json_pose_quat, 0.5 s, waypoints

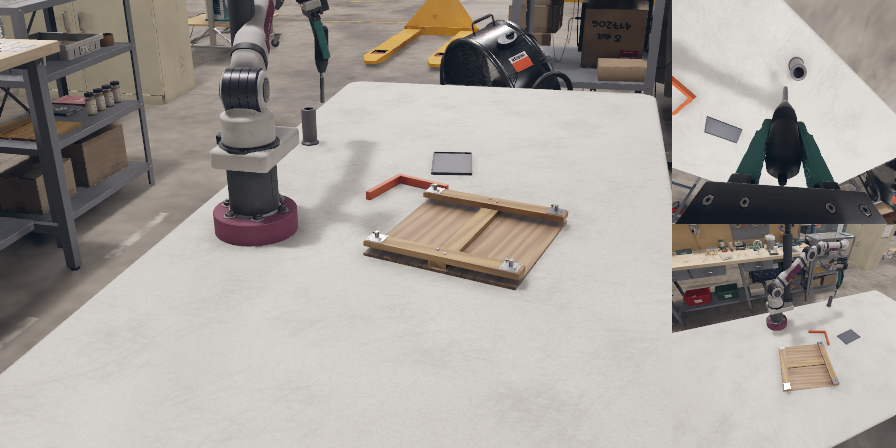R -30 544 1005, 21 12 -97, -52 85 -1, 36. Camera 624 -1317 1419, -30 86 -41, 95 31 -4
{"arm": {"position": [-0.030, 0.544, 1.005], "rotation": [0.118, -0.269, 0.955, 0.028], "gripper": 0.036}}

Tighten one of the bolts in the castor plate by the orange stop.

{"arm": {"position": [0.083, 0.517, 1.011], "rotation": [0.111, -0.293, 0.950, 0.020], "gripper": 0.026}}
